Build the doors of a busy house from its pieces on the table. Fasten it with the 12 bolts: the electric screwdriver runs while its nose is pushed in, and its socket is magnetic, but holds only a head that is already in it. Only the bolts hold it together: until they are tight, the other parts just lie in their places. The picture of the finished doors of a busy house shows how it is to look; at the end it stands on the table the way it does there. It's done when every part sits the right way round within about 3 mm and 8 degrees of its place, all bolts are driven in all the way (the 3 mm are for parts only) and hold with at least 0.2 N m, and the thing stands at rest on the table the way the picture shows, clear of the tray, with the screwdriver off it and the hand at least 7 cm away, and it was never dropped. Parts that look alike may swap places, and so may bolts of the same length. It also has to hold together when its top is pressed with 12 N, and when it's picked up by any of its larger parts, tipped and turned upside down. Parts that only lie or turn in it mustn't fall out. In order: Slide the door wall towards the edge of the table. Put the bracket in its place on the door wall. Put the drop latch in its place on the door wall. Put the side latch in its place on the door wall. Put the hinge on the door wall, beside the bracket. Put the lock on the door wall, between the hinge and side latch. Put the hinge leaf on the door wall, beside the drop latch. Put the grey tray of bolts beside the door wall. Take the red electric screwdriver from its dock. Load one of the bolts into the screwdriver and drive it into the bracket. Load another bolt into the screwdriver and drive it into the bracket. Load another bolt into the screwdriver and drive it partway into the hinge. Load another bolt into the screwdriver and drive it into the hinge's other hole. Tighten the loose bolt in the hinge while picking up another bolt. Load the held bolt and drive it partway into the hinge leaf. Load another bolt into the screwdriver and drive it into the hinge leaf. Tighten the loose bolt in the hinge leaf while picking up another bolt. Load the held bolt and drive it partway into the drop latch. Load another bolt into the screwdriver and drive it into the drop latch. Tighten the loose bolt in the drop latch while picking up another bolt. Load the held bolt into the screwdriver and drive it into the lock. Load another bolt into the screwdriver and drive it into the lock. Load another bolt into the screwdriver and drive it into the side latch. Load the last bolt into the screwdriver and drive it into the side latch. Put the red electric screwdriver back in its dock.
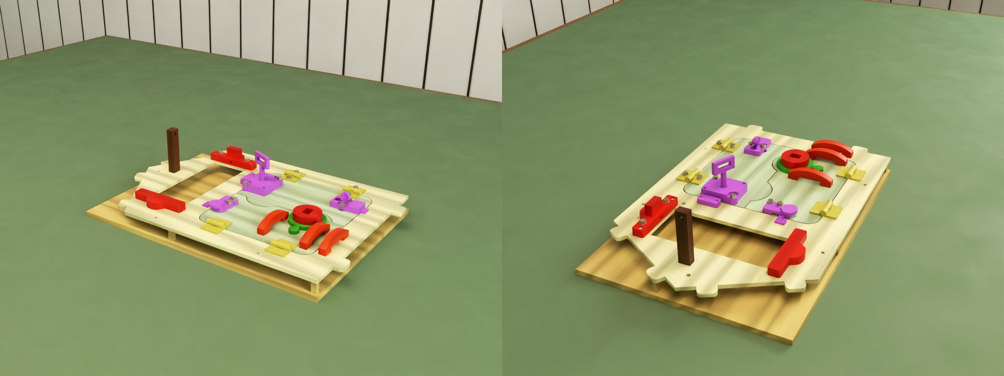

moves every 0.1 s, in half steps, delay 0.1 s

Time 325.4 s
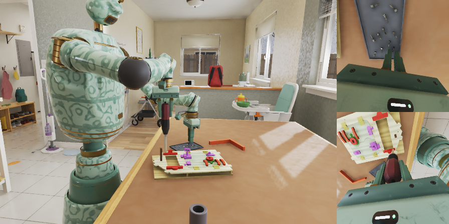C512 R499556482500600500401500490034e476508413 L532602531499600500471500596008e484549585

hold
hold
R500506500
hold
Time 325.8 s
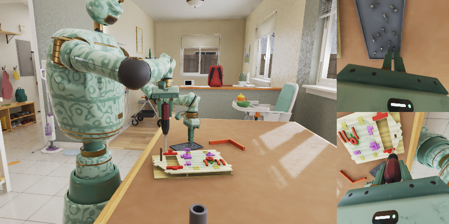C512 R499556482500600500401500490034e476508413 L532602531499600500471500596008e484549585

hold
hold
R497506499e508448494
hold
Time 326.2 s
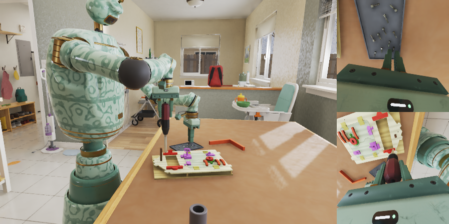C512 R499556482500600500401500489034e477504413 L532602531499600500471500596008e484549585

R499506498
hold
hold
R499506498
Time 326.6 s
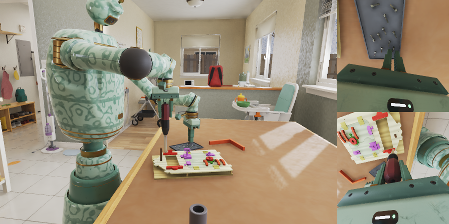C512 R499556482500600500401500489034e477501412 L532602531499600500471500596008e484549585

hold
R499508498
hold
hold
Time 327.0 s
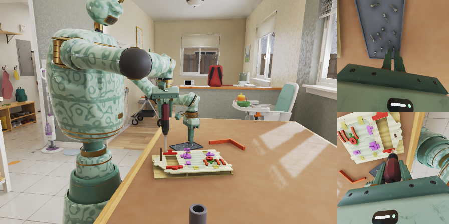C512 R499556482500600500401500489034e477501412 L532602531499600500471500596008e484549585

hold
hold
hold
hold
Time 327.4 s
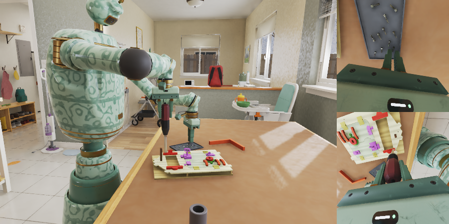C512 R499557482500600500401500489034e477501412 L532602531499600500471500596008e484549585

hold
hold
hold
hold
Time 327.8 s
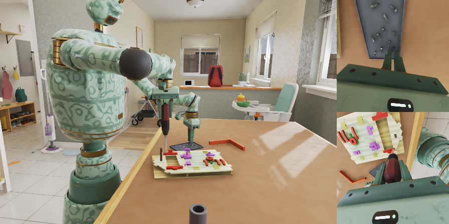C512 R499557482500600500401500489034e477501412 L532602531499600500471500596008e484549585

R500506500e504474502
hold
R499506498
R497508499
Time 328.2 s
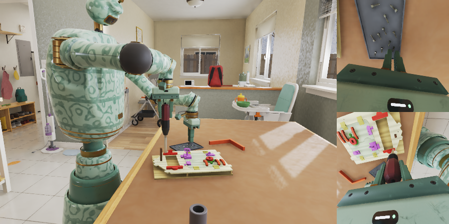C512 R499557482500600500401500489034e478498412 L532601531499600500471500596008e484549585

hold
hold
hold
R499508498
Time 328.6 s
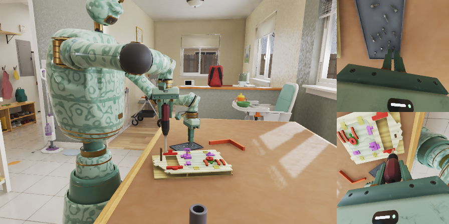C512 R499557482500600500401500489034e478498412 L532602531499600500471500596008e484549585

hold
hold
hold
hold
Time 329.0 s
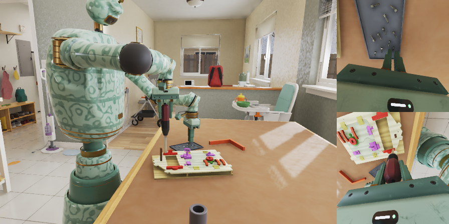C512 R499557482500600500401500489034e478498412 L532602531499600500471500596008e484549585

hold
R499508498
hold
hold
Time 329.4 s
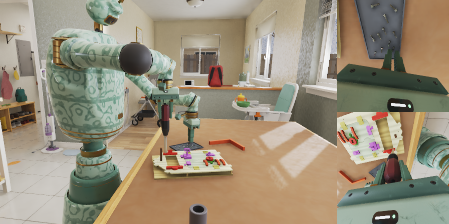C512 R499557482500600501401500489034e478498412 L532602531499600500471500596008e484549585

hold
hold
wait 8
L500502500500498500500
L501506502500494500500
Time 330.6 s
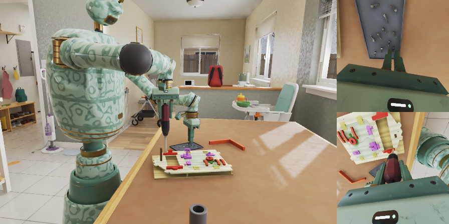C512 R499557482500600501401500489034e478498412 L532602531499600500471500596008e484549585

L501510502500492500500
L502510499
L502510499
L500510500
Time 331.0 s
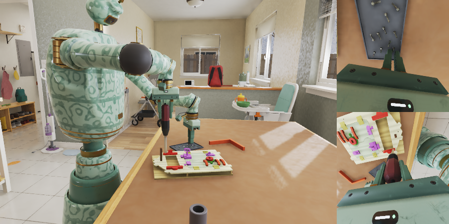C512 R499557482500600501401500489034e478498412 L532604531499600500467500594008e484549584

L500510500500498500500
L500508500
hold
L500500500
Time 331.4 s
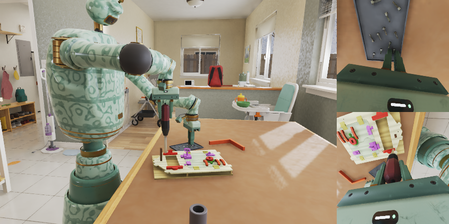C512 R499557482500600500401500489034e478498412 L532605531499600500466500594008e483549584

hold
hold
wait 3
L500500500500500500492
hold
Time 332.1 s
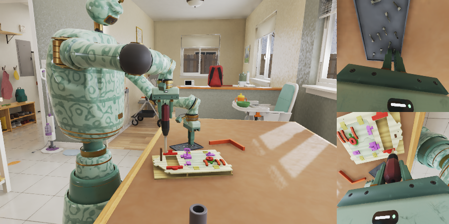C512 R499557482500600501401500489034e478498412 L532605531499600500466500594008e483549584

hold
hold
hold
hold
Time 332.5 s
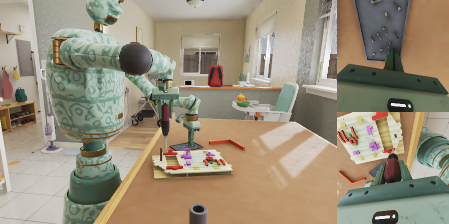C512 R499557482500600501401500489034e478498412 L532605531499600500466500594002e483549584

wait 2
L500498500
L500492500
L500482500
L500468500
L500462500
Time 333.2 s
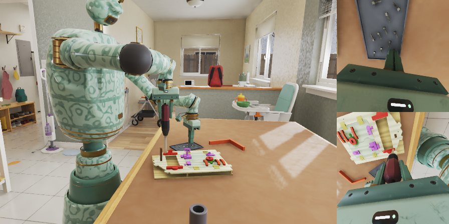C512 R499557482500600501401500489034e478498412 L532601531500600500466500594002e484549585

L500468500
L499480498
hold
hold
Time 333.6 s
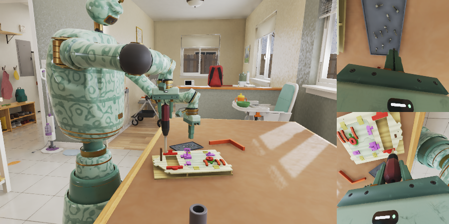C512 R499557482500600501401500489034e478498412 L532597531499600500466500594002e485547586

L500500500
hold
hold
hold
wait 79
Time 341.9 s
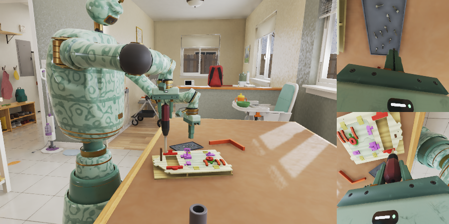C512 R499557482500600501401500489034e478498412 L532597531499600500466500594002e485547586

hold
hold
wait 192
L497496495499498498500
L494488487494492499500
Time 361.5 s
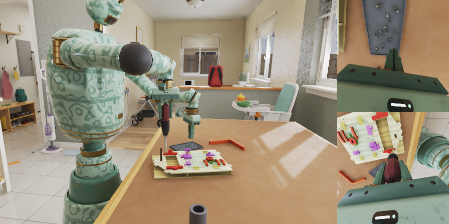C512 R499557482500600501401500489034e478498412 L532597531499600500466500594002e485547586

L486484476486478500500
L476486461473460499500
L471490450462446501500
L470492445453436505500
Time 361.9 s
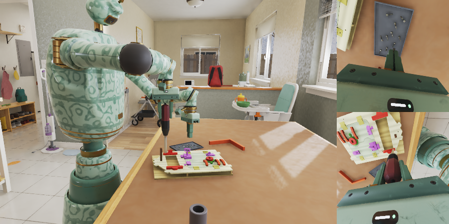C512 R499557482500600501401500489034e478498412 L528594525502599486448512584002e481551588

L472494444450432512500
L472494444448434516500
L469492443447436521500e426544497
L470492445447440526500
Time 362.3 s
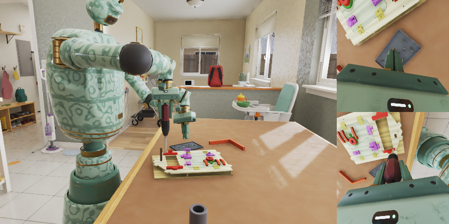C512 R499557482500600501401500489034e478498412 L522593513507589454414528543002e468559589

L470492445446442531500
L469492443444446535500
L473496446450454533500
L482502452461466528500
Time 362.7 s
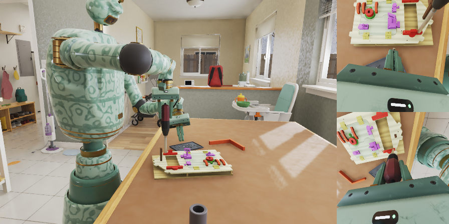C512 R499557482500600501401500489034e478498412 L517591503511571430401516500002e456565587

L492512455475480519500
L499522455487490509500
L503526462
L503526476
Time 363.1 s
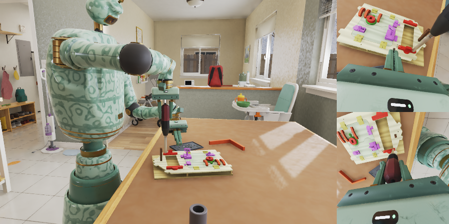C512 R499557482500600500401500489034e478498412 L515594492515557419402499481002e448568578

L502522489
L502518496
L501512497
L500508500
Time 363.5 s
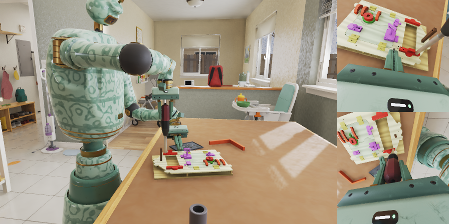C512 R499557482500600500401500489034e478498412 L515598490515557419402499481002e448568576

L498510501
R500508500
hold
hold
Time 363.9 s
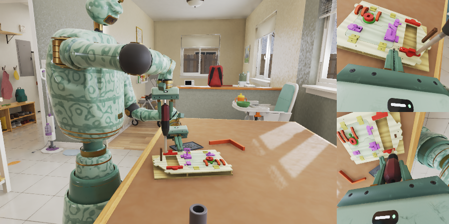C512 R499557482500600500401500489034e478498412 L515598490515556419402500481002e448568577

R499508498
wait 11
R499504498
R499496498
R499486498
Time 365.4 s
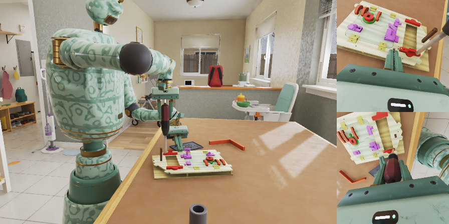C512 R499557482500600500401500489034e478498412 L515598490515556419402500481002e448568577

R499474498
R499452498 L498508501
R502432499 L498506501
R503418501 L498500501
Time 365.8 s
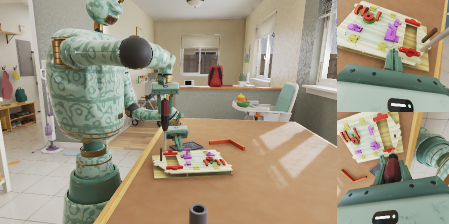C512 R498550482500600500401500489034e478494412 L515598490515556419402500481002e448568577

R509414503 L499490506
R529426507 L497474514
R551440512 L496458522
R578460515500498500500 L492450527502502499500
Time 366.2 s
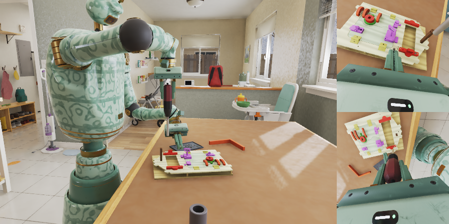C512 R502535483499600500401500489034e478482413 L515595492515558420402500481002e448568578

R593476517 L490446524504506492500e498498523
R587492514 L490454514513514477500
R565500511 L489468502524522460500
R538504506 L493484497534534443500
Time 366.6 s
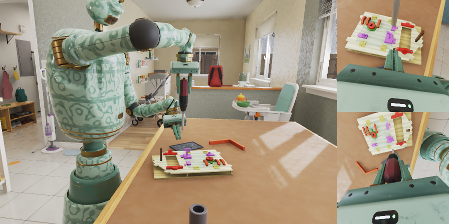C512 R520531486499600500401499489034e482480422 L513585496517561422401512488002e449567582

R517506503 L499496498541542432500
L502500499544548429500
L502502499547550430500
L502502499549550433500
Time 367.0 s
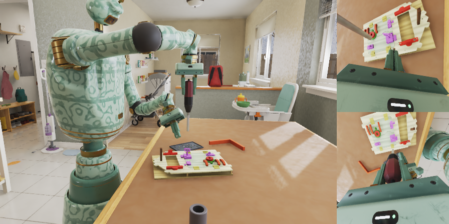C512 R524532486500600500401500489034e484482425 L513584495527571435420554526002e454566584

L501502502552552434500
L501500502553554436500
L501500502555556439500
L502500499556556443500
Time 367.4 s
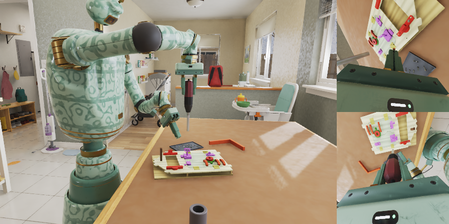C512 R524532486500600500401500489034e484482425 L514584495543576452477561576002e463562586

L502498499559556444500e548478497
L501498497560556445500
L501496497561556447500
L501496497563556450500e544474487
